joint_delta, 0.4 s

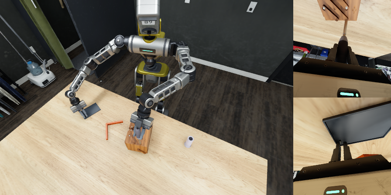R joints 45 53 -53 49 -77 62 103, 520 -431 20, 29 41 -86, -81 58 0, 10. L joints 98 17 -99 59 -98 59 -145, 680 91 276, 54 -12 -83, 21 98 0, 29. Torso joints 426. Base. Camera 969 240 1000, -60 -18 -78, -25 97 -3

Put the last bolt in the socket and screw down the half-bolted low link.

R504499498493496504498497 L501500499501498502500490 B500500500
